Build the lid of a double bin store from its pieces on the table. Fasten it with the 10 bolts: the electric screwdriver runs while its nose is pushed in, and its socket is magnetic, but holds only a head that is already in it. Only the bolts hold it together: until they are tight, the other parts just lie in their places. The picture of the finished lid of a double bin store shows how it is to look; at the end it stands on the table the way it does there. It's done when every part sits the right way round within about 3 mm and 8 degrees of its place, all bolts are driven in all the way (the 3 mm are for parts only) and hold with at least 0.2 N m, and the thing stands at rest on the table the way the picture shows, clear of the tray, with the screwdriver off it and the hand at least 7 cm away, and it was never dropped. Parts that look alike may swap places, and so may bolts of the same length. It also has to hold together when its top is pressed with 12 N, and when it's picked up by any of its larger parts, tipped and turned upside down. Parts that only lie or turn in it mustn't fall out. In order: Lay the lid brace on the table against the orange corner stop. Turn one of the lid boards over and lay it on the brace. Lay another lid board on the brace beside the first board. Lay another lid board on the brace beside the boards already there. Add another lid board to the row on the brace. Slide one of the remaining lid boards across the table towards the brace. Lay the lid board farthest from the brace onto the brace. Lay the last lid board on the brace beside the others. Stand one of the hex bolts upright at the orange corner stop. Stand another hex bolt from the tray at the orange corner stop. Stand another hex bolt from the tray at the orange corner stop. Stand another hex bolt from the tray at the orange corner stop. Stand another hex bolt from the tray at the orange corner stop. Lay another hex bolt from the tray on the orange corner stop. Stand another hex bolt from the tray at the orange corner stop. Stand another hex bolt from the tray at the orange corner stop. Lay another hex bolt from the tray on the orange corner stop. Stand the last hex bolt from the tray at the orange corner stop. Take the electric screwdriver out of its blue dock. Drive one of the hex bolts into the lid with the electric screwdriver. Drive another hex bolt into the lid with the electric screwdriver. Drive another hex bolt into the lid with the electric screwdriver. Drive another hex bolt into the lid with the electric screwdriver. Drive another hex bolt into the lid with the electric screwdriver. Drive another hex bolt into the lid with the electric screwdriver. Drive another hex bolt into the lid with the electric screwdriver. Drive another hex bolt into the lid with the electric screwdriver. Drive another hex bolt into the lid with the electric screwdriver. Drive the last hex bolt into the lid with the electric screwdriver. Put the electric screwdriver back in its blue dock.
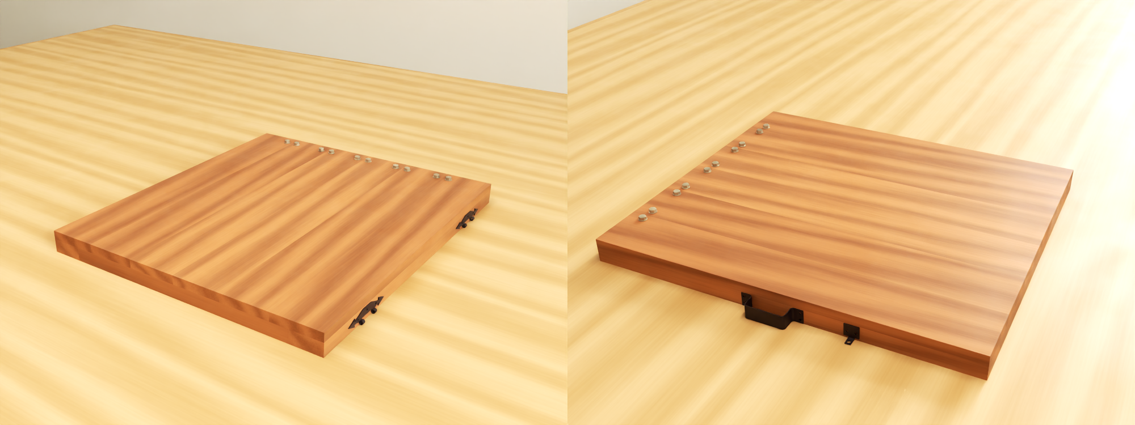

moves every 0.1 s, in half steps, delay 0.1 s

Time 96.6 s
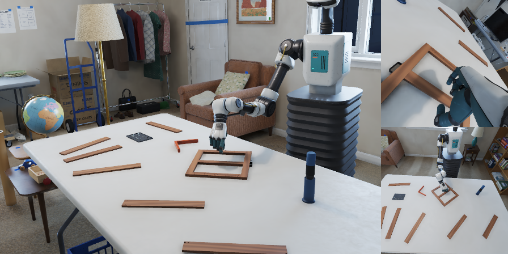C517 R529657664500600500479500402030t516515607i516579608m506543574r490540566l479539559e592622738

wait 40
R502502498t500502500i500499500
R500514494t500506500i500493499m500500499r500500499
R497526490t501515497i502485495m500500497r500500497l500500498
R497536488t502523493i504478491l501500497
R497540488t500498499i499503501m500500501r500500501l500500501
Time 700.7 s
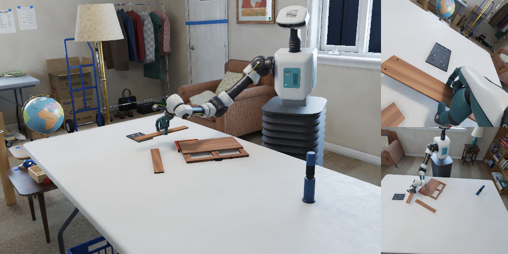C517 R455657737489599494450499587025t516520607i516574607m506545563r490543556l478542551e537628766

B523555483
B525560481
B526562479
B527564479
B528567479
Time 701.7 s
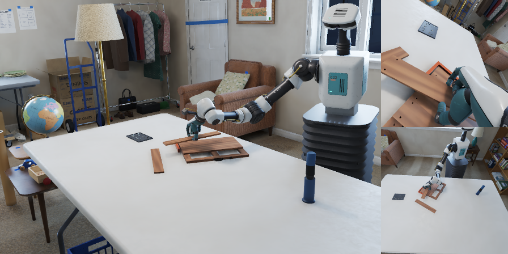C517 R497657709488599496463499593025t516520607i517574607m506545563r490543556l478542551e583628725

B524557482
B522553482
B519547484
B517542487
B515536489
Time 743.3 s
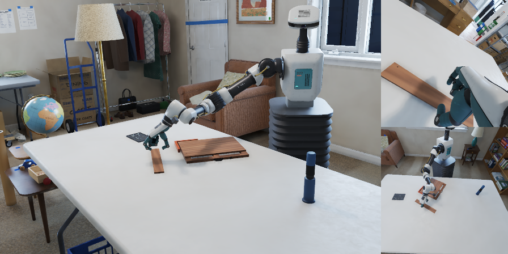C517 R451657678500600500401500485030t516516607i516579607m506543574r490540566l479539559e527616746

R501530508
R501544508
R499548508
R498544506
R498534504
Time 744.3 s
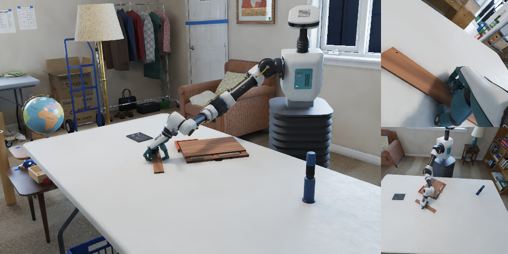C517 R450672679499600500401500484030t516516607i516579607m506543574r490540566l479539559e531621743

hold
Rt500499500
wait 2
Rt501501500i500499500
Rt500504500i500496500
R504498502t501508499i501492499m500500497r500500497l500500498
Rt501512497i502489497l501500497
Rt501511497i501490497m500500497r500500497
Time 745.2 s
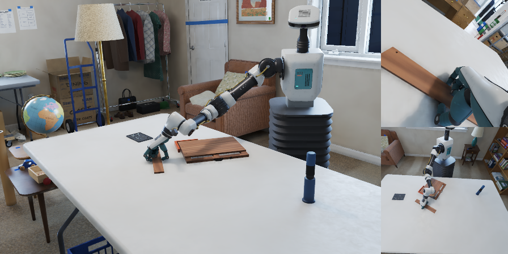C517 R450672679500600500401500484025t516519607i516575607m506543572r490540564l479539558e531621743

R502496502t501511497i501490497m500500497r500500497l501501497
Rm500500497r500500497
Rm500500497l500500498
Rm500500497r500500497l500500498
R502498502m500500497l500500498
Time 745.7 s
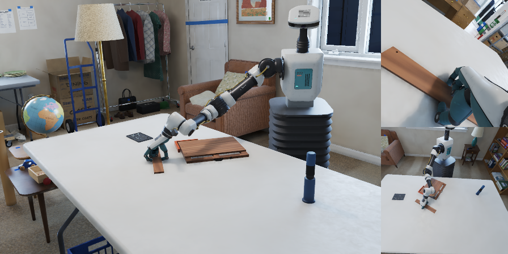C517 R450672679500600500401500484024t516520606i516575607m506543568r490540560l479540554e531621743

Rm500500497r500501497l500501498
Ri502489497m500500497
Rm500501498l500501499
Rr500501499l500501499
Rm500501499
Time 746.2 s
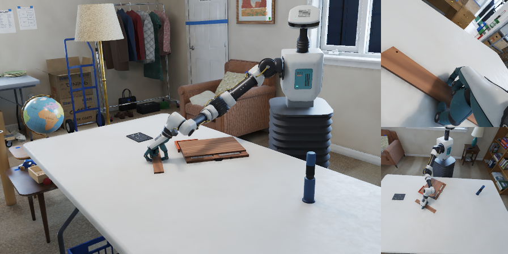C517 R450672680500600500401500485025t516520606i517575607m506545563r490541557l479541551e531621743

Rm500501499r499501499
Rr499501499
Rr499502499
hold
hold
hold
hold
Rt500510498
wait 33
R504496502
R502494502
R502490502
R502484502
R504478502t501511497
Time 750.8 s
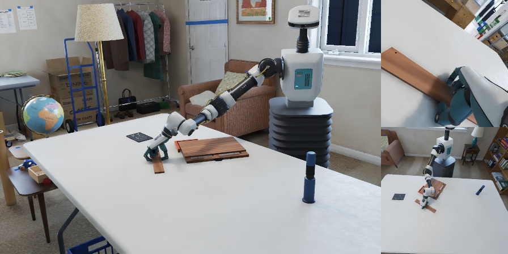C517 R450671679500600500401500485025t516519607i517574607m506545563r489543556l479541551e531621743

R504474502
R504472504i501490497
R502466504
R502462502
R502460502
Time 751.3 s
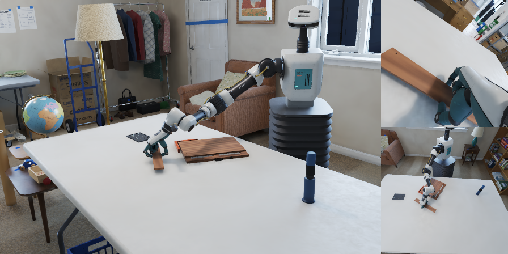C517 R450665680500600500401500485025t516520607i517574607m506545563r489543556l479541551e529618746

R502460502
R502464502
R502468502
R502476502
R502482502
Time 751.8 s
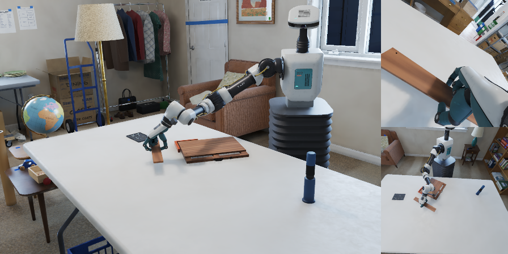C517 R450657679499600500401499485025t516520607i516574607m506545563r489543556l479541551e526615747

hold
hold
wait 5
B501501500
B505504501
B512510502
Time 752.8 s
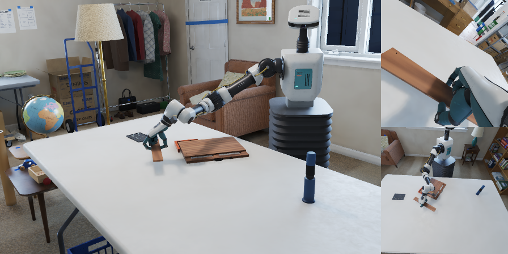C517 R450657679500600500401500485025t516520607i516574607m506545563r489543556l479541551e527615746

B520518503
B528524504
B535530505
B540535506
B544538506
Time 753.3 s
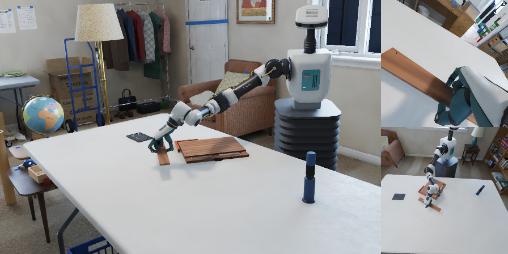C517 R461657661500600500401500483025t516520607i516574607m506545563r489543556l479541551e538615727

B547541507
B550543508
B550543508
B550543507
B547541507
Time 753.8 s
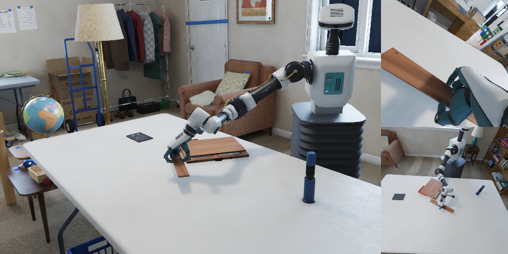C517 R483657628500600500402500480025t516520607i516574607m506545563r489543556l479541551e558615696

B543538506
B540534506
B534529505
B528524504
B520517503
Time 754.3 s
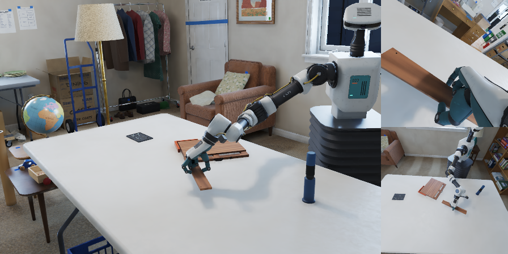C517 R501657601500600500402500478025t516520607i516574607m506545563r489543556l479541551e574614672

B512510502
B505504501
hold
hold
hold
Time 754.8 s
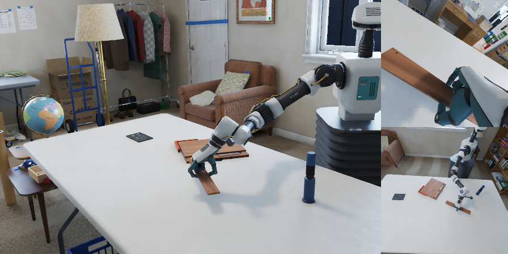C517 R504657596500600500402500478025t516520607i516574607m506545563r489543556l479541551e576614668

hold
hold
hold
hold
hold
hold
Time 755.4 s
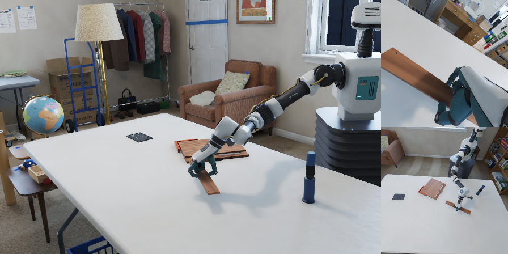C517 R505657595500600500402500478025t516520607i516574607m506545563r489543556l479541551e576615668

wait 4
R502492502
R502482502e504490496
R502466502e506478494
R504452502e509464491
R504444504498500500500e513456489
R504436504e515446487
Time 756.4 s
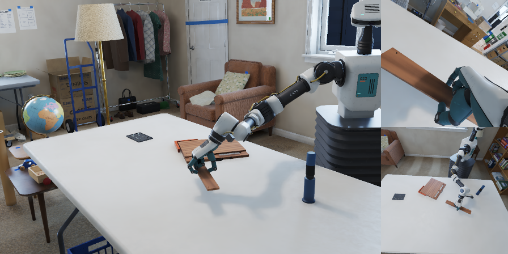C517 R505650595500600500402500478025t516520607i516574607m506545563r489543556l479541551e577608667

R502432504e517438483
R504426502e519428481
R504422502e521420481
R504422504e523412482
R504426504500500502500e525406482
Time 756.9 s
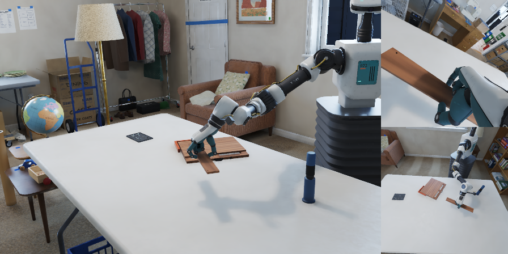C517 R505633595500600499402500478025t516520607i516574607m506545563r489543556l479541551e578594665

R504434504500500502500e527406482
R504442504e527406484
R504450504e525412486
R504462504e525420488
R504476504e523436490
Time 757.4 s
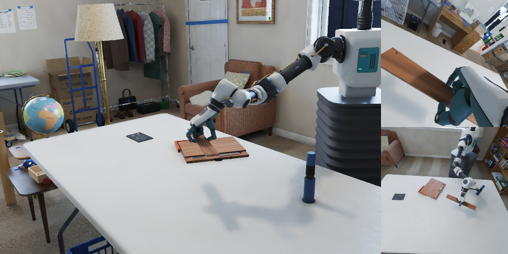C517 R504618595500600500402500478025t516520607i516574607m506545563r489543556l479541551e579582664

Re520452493
Re516468493
hold
hold
hold
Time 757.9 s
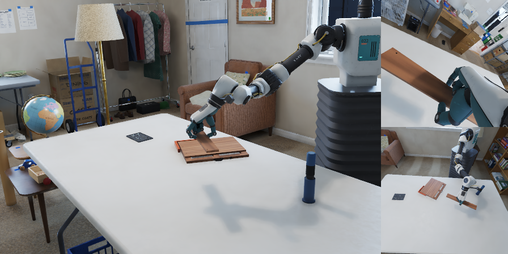C517 R505616595499600500402499478025t516520607i516574607m506545563r489543556l479541551e582576663

hold
hold
hold
hold
R504494506
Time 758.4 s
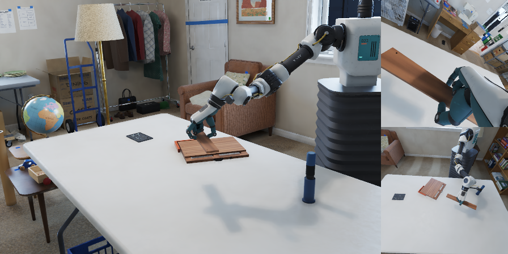C517 R505617595499600500402499478025t516520607i516574607m506545563r489543556l479541551e582576663

R507500518500502500500
R508508534500506500500
R513512547500514500500
R518514559500524500500
R522518563500532500500
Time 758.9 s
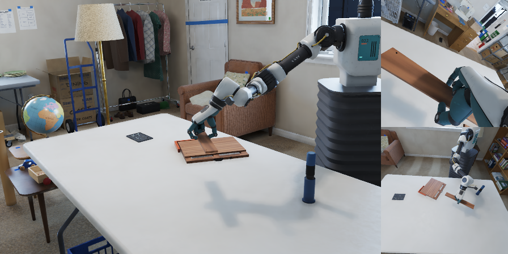C517 R507620605499600500401499490025t516520607i516574607m506545563r489543556l479541551e579576675

R522522565500538500500
R520524563500540498500
R518522563500542498500
R516522561502542500500
R518522557502540500500
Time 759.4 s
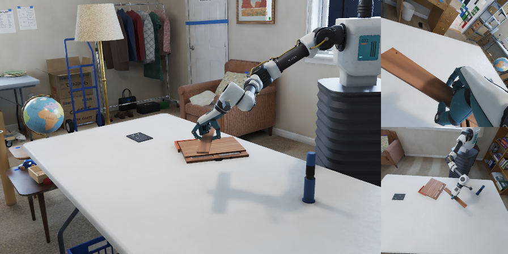C517 R511627619499600500402499522025t516520607i516574607m506545563r489543556l479541551e576574686

R518522557500540498500
R516520557500540500500
R516520559502540500500
R518522557502540500500
R518522557500540498500
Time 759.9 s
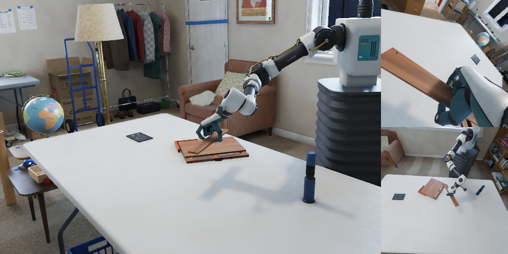C517 R514633633499600500416499554025t516520607i516574607m506545563r489543556l479541551e575572691

R516522559500542500500
R516522559500542500500
R518524559502540500500
R518526559502540498500
R518526559500540498500
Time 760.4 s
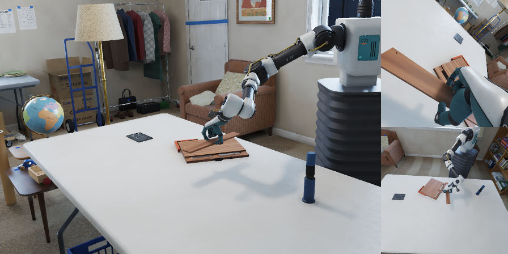C517 R518641648500600500440499580025t516520607i516574607m506545563r489543556l479541551e575570695

R518528557500540500500
R520528557500540500500
R520530555500538500500
R515530551502536500500
R513530549502534500500
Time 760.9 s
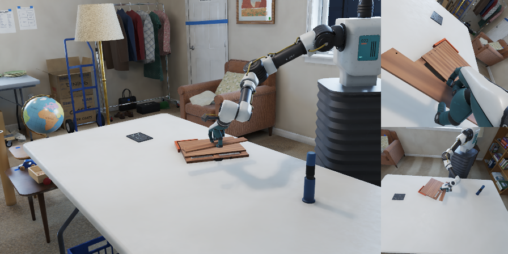C517 R521649662499600500470500595025t516520607i516574607m506545563r489543556l479541551e575570699

R513530545500530500500
R513530543500526500500
R511530539500522500500
R510528531500516500500
R510526523500508500500
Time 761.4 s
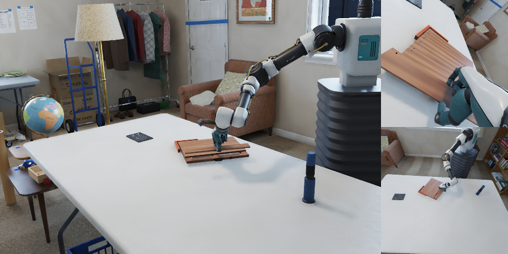C517 R524658672500600500491500600025t516520607i516574607m506545563r489543556l479541551e577574700

R507522514
R505516508
R502506502
hold
hold
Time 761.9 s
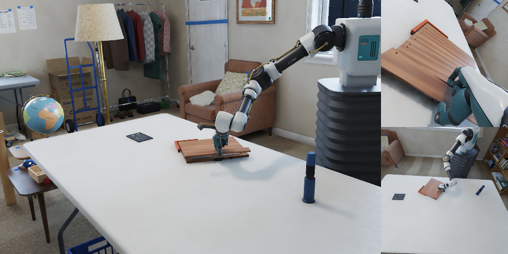C517 R524663674500600500492500600025t516520607i516574607m506545563r489543556l479541551e579578699

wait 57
R504500500
R504508500500502502500
R504514500
R502516498498500502500
R502514500
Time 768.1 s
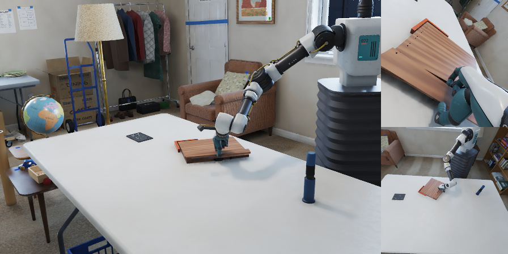C517 R524665674499600500493500600025t516520607i516574607m506545563r489543556l479541551e582581698

R502508500500500502500
R504504502
R502500502
R502500502
R504500502
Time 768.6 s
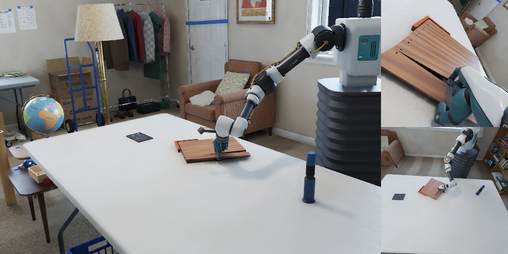C517 R524668675498600500492500600025t516520607i516574607m506545563r489543556l479541551e583583696

hold
R504498502
hold
R502498500
hold
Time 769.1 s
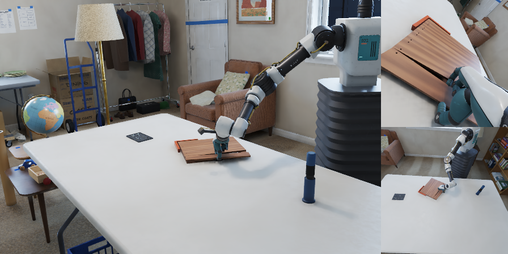C517 R524668675498600500492500600025t516520607i516574607m506545563r489543556l479541551e583584696

hold
hold
hold
hold
hold
hold
hold
hold
hold
hold
hold
Rt500511497
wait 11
Rt500510498
Rt500504499i501496499
Rt500499500i500501500
Rt499498500i500502500
hold
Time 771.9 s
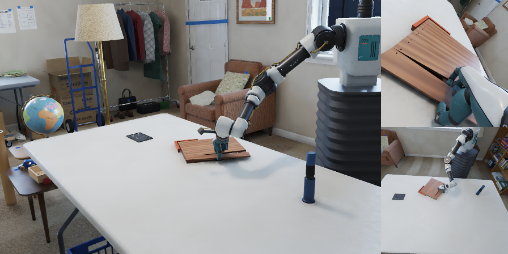C517 R524668675498600500492500600026t516519607i516575607m506545563r489543556l479541551e583584696

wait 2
Ri500501500
Ri500502501
R504496502504500500500
R506492502510500499500t500500501
R506490500516500499500
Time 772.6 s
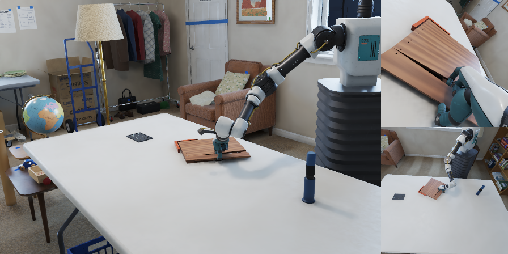C517 R524668675499600503493497600029t515517607i516577607m506545563r489543556l479541551e584585695

R506488500518500501500i499501500
R506490502514498501500t501500500i500500499
R505492508508496501500t501500499m500499505r500498504l500500503
R503496514502492500500
R501496516500490500500r500499504
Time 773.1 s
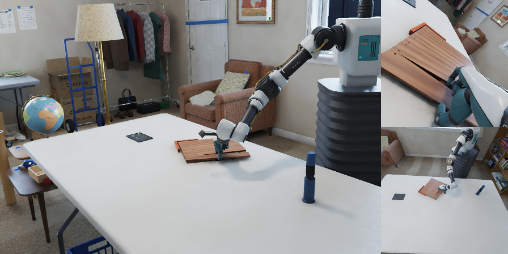C517 R525667677498599513490487599028t516517607i516577607m506544566r490541559l478541553e586588692

R499494516500490500500i500500501m500500502l500499501
R499494514500490500500
R501494512500490500500
R501494512500492500500l501499501
hold
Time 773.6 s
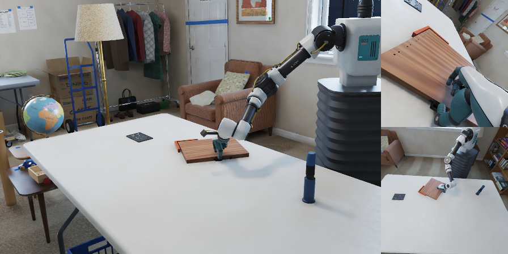C517 R524667680498599513481487597029t516517607i516577608m506544568r490542560l478540555e585585698

R502496502
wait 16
R502496500t499500500
R504496496
R503490492
R505484490
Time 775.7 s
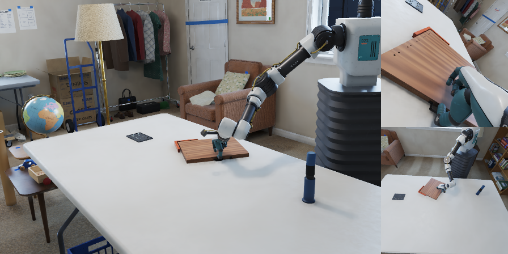C517 R524667680498599513481487597029t515517607i516577608m506544568r490542561l479540555e585585698

R505476488t501500500m500499503r500500502l500500502
R507470486m500499504r501498503
R505466486m500500505r501498503l500499502
R505466486r500499503l500500502
R503468490l500500502
